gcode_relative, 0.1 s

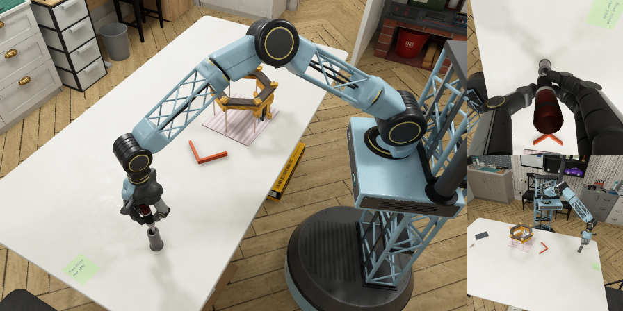R 809 322 181, 0 0 -100, 96 -28 0, 18, tips 0 -23 174, 30 11 176, 0 17 178, -30 98 175. Base. Camera 464 934 1154, 9 -67 -73, -99 -13 0

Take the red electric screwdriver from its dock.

G91 G1 X-0.3 Y0.6 Z14.5 A0.0 B0.0 C0.0 S3.0
